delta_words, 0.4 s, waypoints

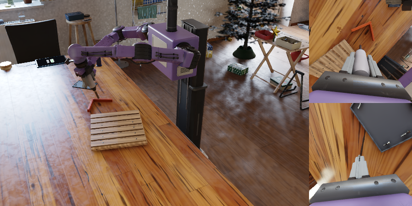R -463 933 1761, -26 92 -30, 66 40 63, 2. L -358 756 1482, 18 94 29, 51 -34 79, 37. Base. Camera 987, 0 52 86, 100 0 0

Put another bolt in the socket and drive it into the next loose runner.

R right 47 up 1 near 70 ccw 27 tipleft 20 close 2 L left 2 up 2 away 3 tipaway 1 cw 1 close 10 B500500500
